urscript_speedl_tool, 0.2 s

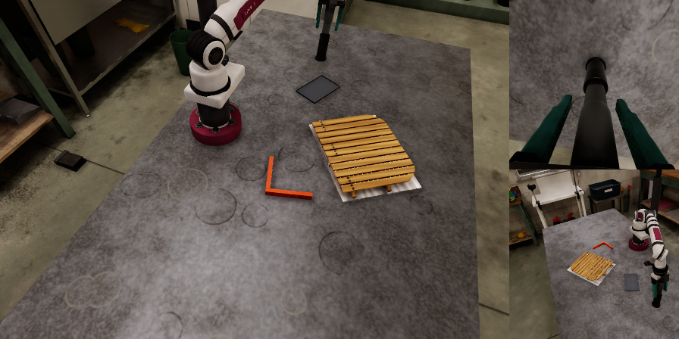R 283 608 1174, 5 98 18, -97 0 26, 62. Camera 745, 0 79 61, 100 0 0

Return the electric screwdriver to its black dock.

speedl(in_tool([-0.003, 0.000, -0.015, 0.00, 0.00, 0.00]), a=5)
rq_move(57)
